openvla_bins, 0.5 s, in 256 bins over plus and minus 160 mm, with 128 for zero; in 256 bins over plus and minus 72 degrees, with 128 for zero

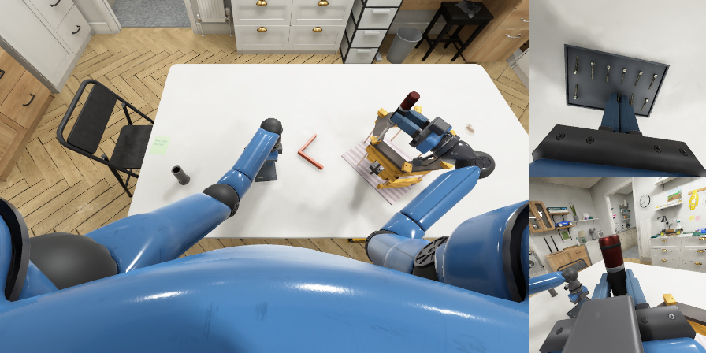R 401 -181 629, -65 -68 32, 76 -59 29, 29. L 23 -65 933, 0 44 90, -9 -89 44, 7. Base. Head 0 64. Camera 826, 0 -44 -90

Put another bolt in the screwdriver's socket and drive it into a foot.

128 128 128 128 128 128 0 128 128 128 128 128 128 20 128 128 128 128 128
